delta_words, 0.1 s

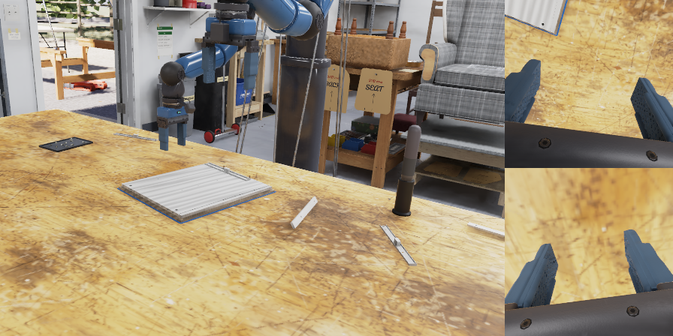R -234 430 1482, 0 100 -1, -56 -1 -83, 70. L -42 147 1003, 0 100 0, 83 0 -56, 94. Base. Camera 1244, 2 32 95, 100 -5 0

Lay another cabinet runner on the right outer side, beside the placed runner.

R left 42 down 7 away 31 ccw 3 L right 0
